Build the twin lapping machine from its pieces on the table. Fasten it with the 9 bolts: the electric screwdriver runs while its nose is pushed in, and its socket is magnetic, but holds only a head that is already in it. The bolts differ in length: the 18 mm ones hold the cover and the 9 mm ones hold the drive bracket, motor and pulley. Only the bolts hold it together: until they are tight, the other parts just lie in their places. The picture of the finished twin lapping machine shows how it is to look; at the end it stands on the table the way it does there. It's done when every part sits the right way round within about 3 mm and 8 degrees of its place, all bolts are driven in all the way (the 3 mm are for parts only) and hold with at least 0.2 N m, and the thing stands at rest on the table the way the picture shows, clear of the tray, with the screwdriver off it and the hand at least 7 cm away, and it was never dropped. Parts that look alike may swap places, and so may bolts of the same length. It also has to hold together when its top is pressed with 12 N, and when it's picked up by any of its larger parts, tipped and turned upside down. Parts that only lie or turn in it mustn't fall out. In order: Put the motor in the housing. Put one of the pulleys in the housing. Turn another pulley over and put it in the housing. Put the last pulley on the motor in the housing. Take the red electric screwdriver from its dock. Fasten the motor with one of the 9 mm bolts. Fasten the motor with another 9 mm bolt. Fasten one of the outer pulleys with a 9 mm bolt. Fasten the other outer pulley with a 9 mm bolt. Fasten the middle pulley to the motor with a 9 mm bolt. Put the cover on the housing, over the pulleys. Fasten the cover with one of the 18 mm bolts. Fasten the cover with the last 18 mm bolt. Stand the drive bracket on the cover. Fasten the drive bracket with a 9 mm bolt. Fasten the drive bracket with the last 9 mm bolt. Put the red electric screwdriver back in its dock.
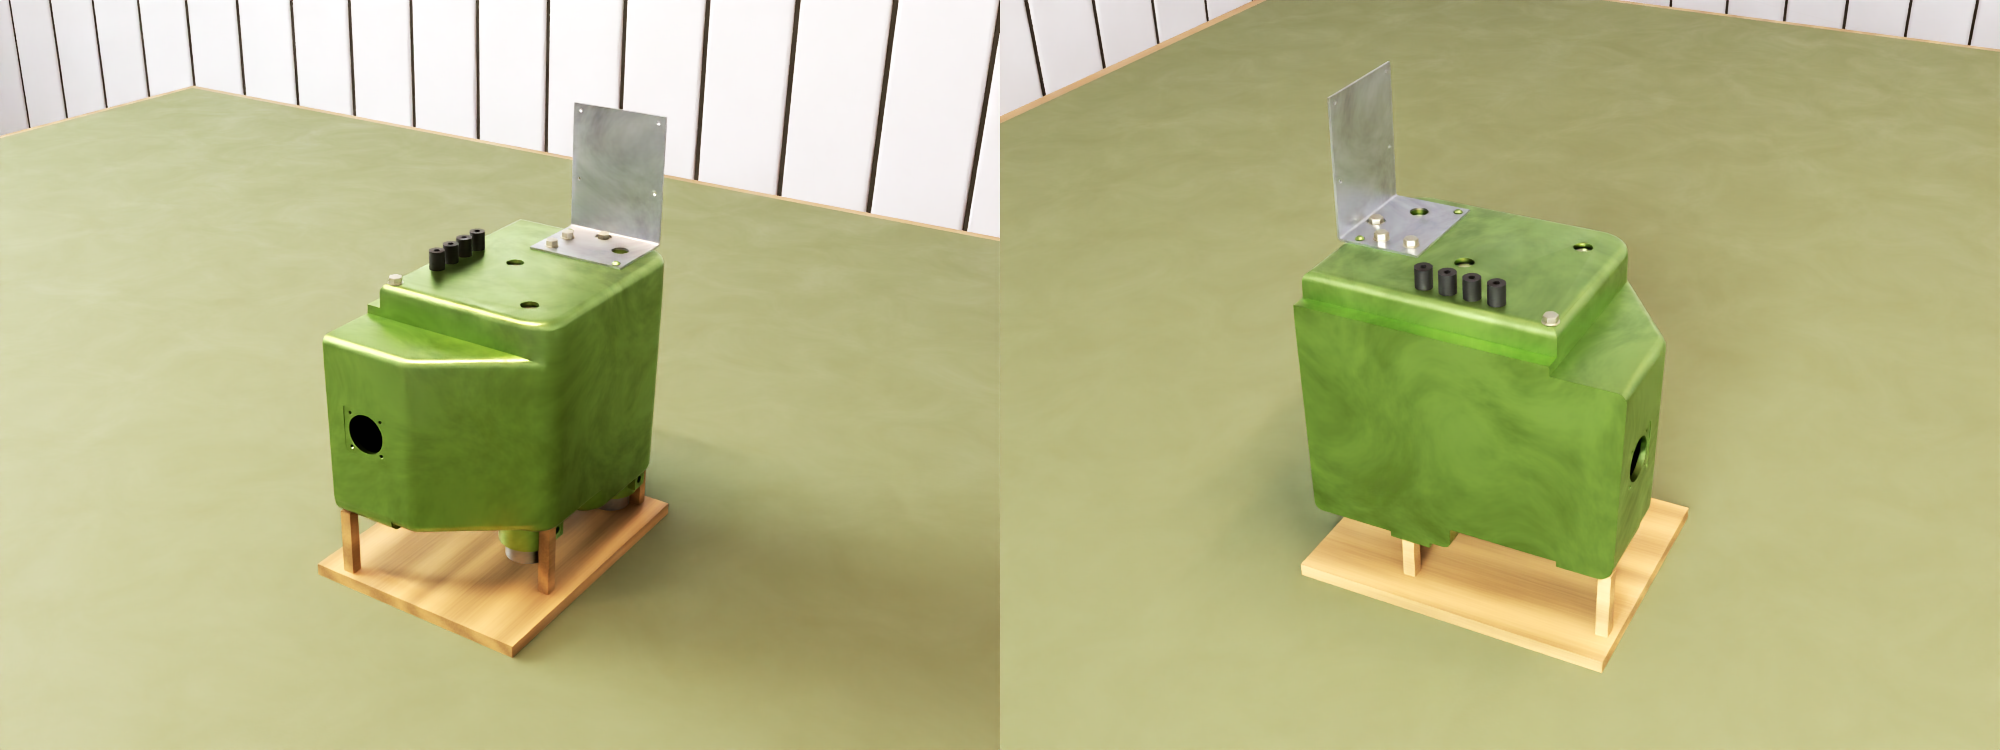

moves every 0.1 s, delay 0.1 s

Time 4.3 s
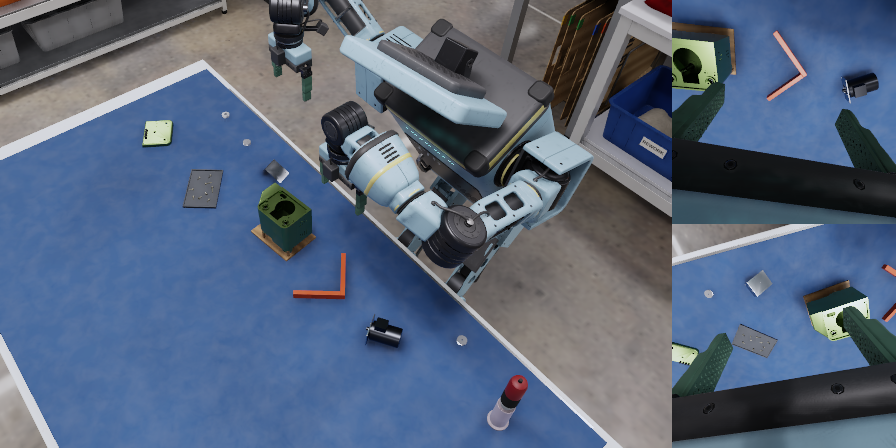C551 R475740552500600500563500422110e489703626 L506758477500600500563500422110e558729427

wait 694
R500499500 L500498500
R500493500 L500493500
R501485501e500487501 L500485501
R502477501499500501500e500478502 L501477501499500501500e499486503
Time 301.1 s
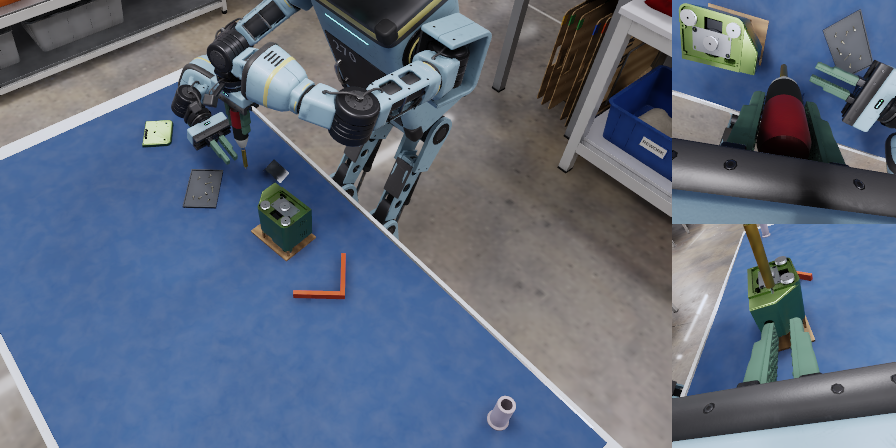C551 R432791538561533428423501436013e424776650 L445753527500600500428500569037e512713492

R488519504515503510500 L526507483500516499500
R488519504516503510500 L527508483500516500500
R487519504516503510500 L527509483500517500500
R487520504516504510500 L525509484500516500500
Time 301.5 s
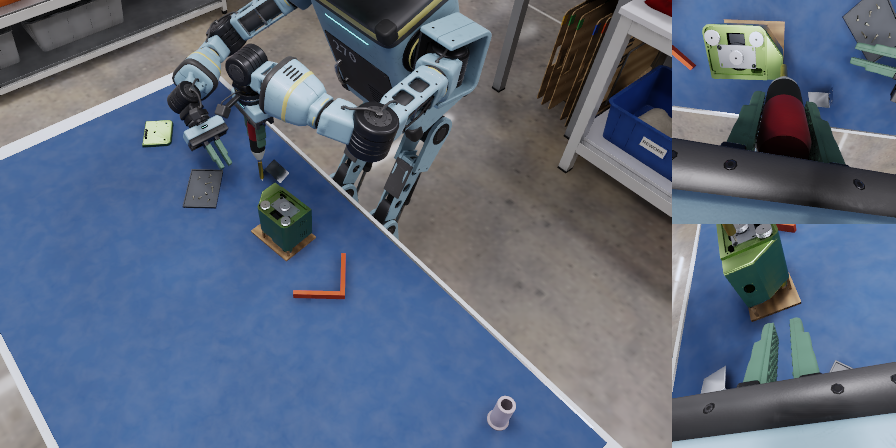C551 R427799540551556435420504440013e419770649 L456757520500600500445500584037e522716484

R487519504516503510500 L522508486500514500500
R487519504516503510500 L517505489500511499500
R486518505516503510500 L512503493500507499500
R486518506515503510500 L506502497500504500500
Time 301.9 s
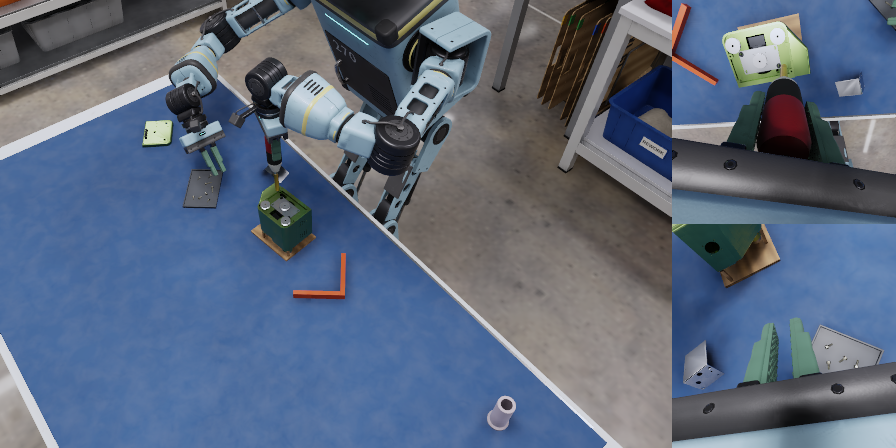C551 R421807541539577449417505445013e416764645 L465760514500600500464500593037e532719478

R486518505515503511500 L502500499
R487518505516503511500
R487517505516504510500
R486517504516504510500
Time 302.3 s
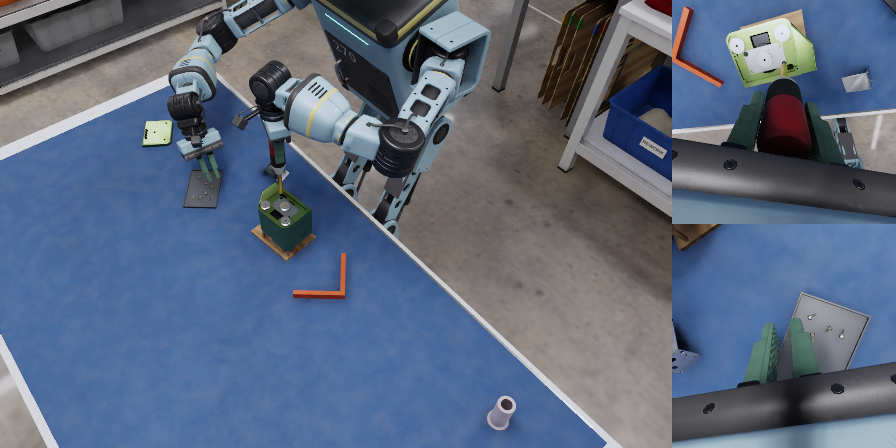C551 R415815544523592467414504450013e415760637 L467761513500600499468501595037e534720478

R486518504516503510500
R487516505515503510500
R489514505514503509500
R491510504511502507500
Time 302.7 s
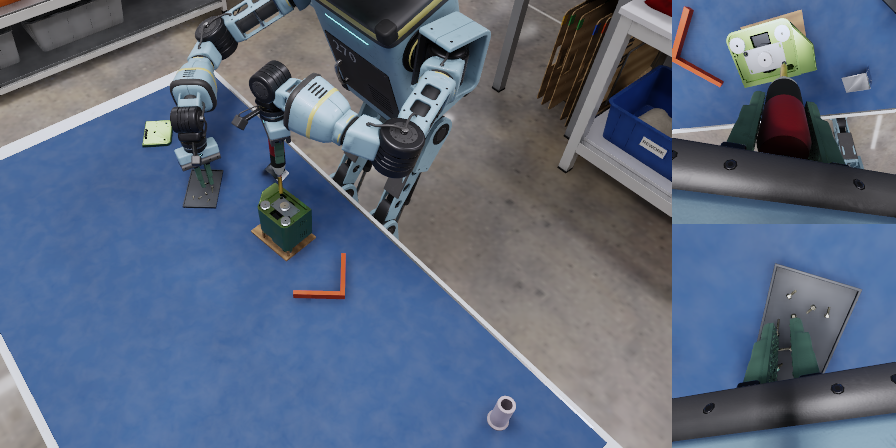C551 R410822545508599489411502455013e417758627 L467761513500600499468500595037e534720478

R494507502507501505500
R497504502504501503500
hold
hold
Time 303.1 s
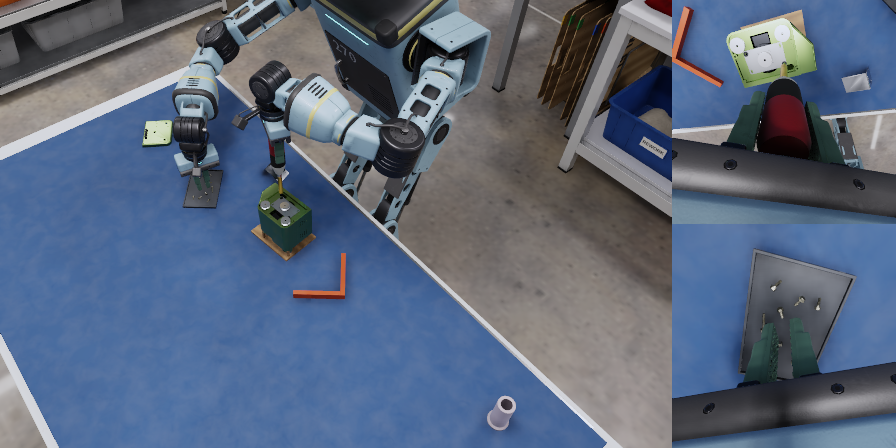C551 R407826546500600500410500457013e418757621 L467761513500600500468500595037e534720478

R500500500
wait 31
R500501500
R500503500500500500503
R500505500
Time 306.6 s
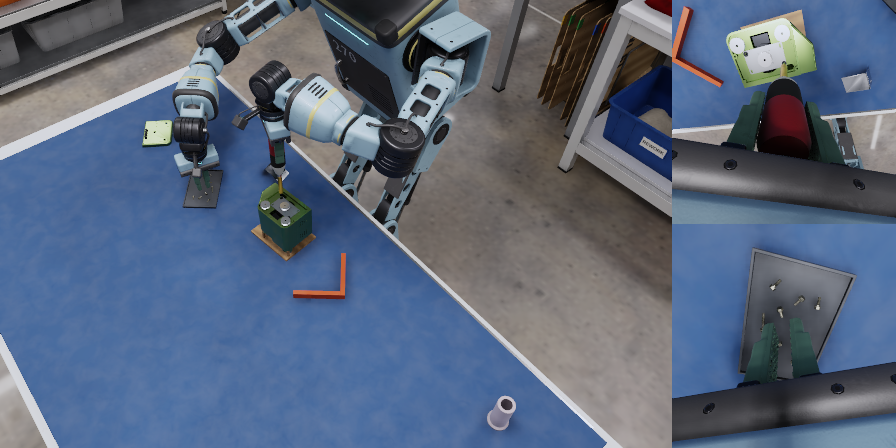C551 R407826546500600501410500457013e419757621 L467761513500600500468500595037e534720478

R500506500500500500496
R500505500
R500505500
R500505500
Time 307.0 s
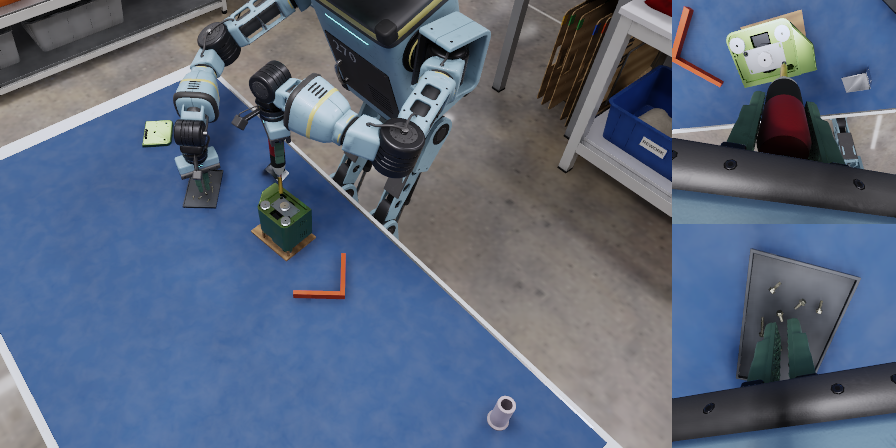C551 R407828546500600501410500457009e419758621 L467761513500600500468500595037e534720478

R500506500500501500500
R500506500
R500506500
R500505500
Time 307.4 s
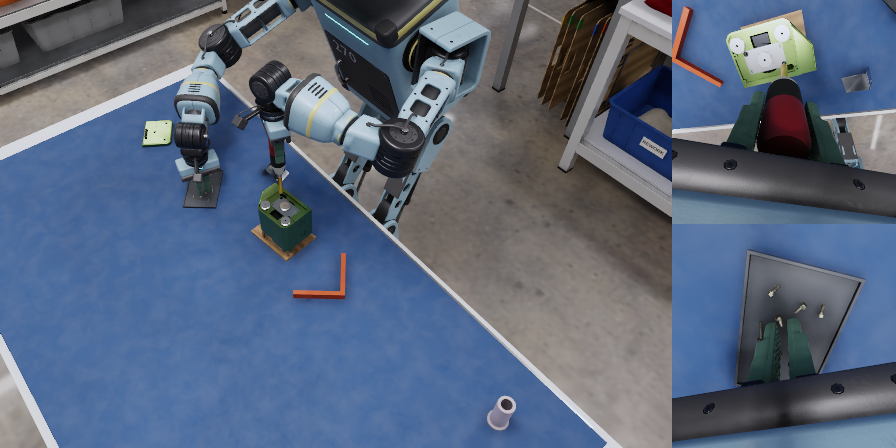C551 R407831546500600501409500458009e420759620 L467761513500600500468500595037e534720478

R501504500
R500500500
hold
hold
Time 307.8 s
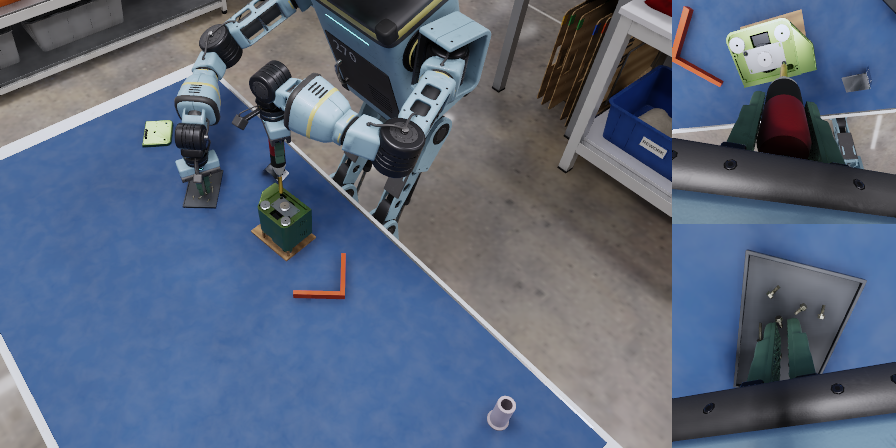C551 R407831546500600501409500458009e420759620 L467761513500600500468500595037e534720478

hold
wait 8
R500500500500500500491
hold
hold
